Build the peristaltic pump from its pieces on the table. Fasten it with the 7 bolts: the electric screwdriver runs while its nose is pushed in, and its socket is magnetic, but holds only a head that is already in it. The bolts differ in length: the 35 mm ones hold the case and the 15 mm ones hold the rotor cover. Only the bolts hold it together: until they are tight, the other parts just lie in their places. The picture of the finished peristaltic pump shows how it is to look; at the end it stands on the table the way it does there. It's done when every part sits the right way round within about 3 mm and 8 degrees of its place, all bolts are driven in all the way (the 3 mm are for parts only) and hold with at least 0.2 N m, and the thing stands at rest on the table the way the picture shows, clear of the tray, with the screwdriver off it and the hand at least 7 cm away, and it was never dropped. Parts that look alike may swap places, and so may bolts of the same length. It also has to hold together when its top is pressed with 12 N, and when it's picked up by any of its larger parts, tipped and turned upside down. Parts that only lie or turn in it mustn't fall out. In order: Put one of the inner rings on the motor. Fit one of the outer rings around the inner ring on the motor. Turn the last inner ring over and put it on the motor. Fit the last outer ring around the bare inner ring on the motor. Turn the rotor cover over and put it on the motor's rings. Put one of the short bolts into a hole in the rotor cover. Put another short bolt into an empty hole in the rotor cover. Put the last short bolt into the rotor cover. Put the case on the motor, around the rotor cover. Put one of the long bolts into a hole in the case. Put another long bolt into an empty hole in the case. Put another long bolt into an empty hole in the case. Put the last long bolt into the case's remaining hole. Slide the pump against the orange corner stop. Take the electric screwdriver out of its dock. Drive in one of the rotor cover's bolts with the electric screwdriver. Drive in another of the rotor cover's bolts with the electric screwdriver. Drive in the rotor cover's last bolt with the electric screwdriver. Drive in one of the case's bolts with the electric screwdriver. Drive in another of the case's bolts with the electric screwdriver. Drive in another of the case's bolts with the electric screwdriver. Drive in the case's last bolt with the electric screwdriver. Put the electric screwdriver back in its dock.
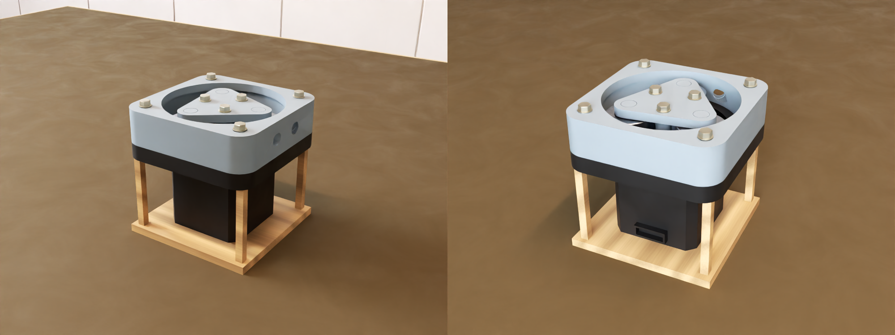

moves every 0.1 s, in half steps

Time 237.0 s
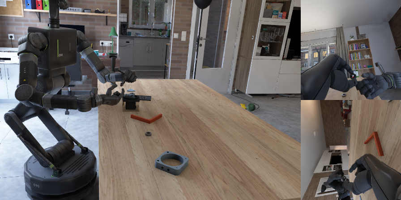C518 R464589580529457586589546493015t515526624i515568626m507543574r490540566l479539559e350596553 L468584592473541413463579548005t515468625i516439626m507456566r490458559l478459554e422598701

hold
hold
Lt501493498
hold
hold
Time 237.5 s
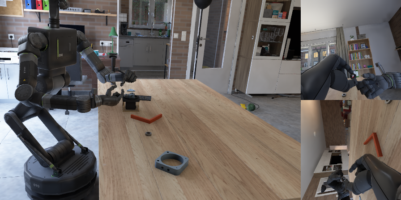C518 R463589579529457586589546493015t515526624i515568626m507543574r490540566l479539559e350596553 L468584592473541413463579548005t515468624i516439626m507456566r490458559l478459554e422598701

hold
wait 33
R499498502
R496496492 L499498504504502498500
R493492483498500499500 L503498507508504496500
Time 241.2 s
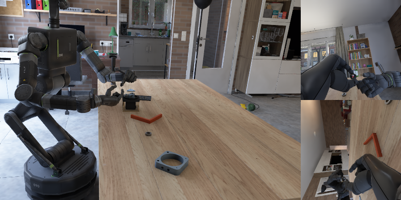C518 R463589577529457586589546493015t515526624i515568626m507543574r490540566l479539559e350596553 L468584592473542414464579550005t516468624i516439626m507456566r490458559l478459554e422598701

R488488475496500499500 L508498510510506492500
R488484472490498500500 L508500513514510490500
R486480468484496499500 L510502517522512486500e541460518
R486478468476494496500 L511502520527514482500
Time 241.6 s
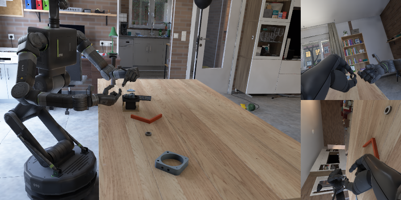C518 R461587572528463589589545491015t515526624i515568626m507543574r490540566l479539559e348593549 L470585594471553420472575560005t516468624i516439626m507456566r490458559l478459554e428592704

R485478473470492494500 L514502522530516482500
R485478480466490496500 L515504520530516482500
R486476485462488495500 L515502520530516482500
R485476490462488495500 L514502519530516482500
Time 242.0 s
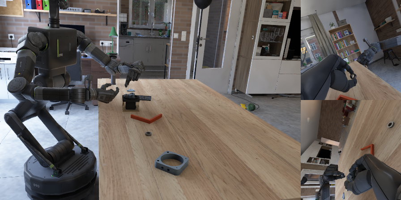C518 R457583567519487597591539487015t515526624i515568626m507543574r490540566l479539559e348585542 L473587599472574439492562578005t516468624i516439626m507456566r490458559l478459554e437582705

R487474491460490494500e501456467 L515502520530516482500
R486476493460490494500 L515502520531518480500
R484474491461490493500 L514504519531518480500
R484476491463488494500 L514504519529516479500
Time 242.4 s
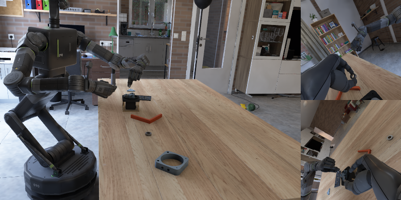C518 R454580565512514598593532484015t515526624i515568626m507543574r490540566l479539559e348577536 L477589603477588459510544589005t516468624i516439626m507456566r490458559l478459554e443572702

R485476490460488494500 L512506521530516482500
R486476493460490494500 L512506521530516482500
R486474493460490494500 L514506519530516482500
R483478493462490495500 L514508519530516482500
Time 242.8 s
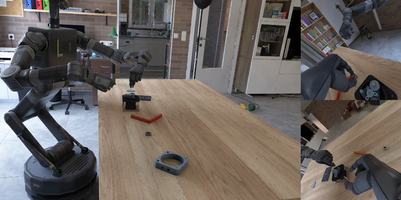C518 R451576562506541591596524483015t515526624i515568626m507543574r490540566l479539559e348569532 L481591608486597481525522594005t516468624i516439626m507456566r490458559l478459554e446562698

R485478494462490495500 L510510517527516482500
R485476494460488494500 L506516516523514484500
R485476494460488494500 L505524513518510488500
R485476494462490495500 L503528509513506492500
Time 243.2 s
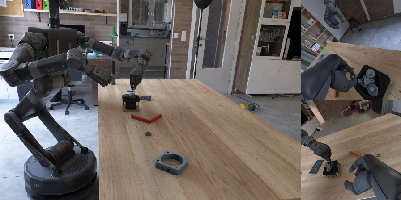C518 R448573560501564576597516485015t515526624i515568626m507543574r490540566l479539559e348563529 L483596611496600497535505594005t516468624i516439626m507456566r490458559l478459554e447557693

R485476494462490495500 L501530506509504494500
R485476494460490494500 L499526504
R483478496460490494500 L499520502
R483480496462488495500 L499514502
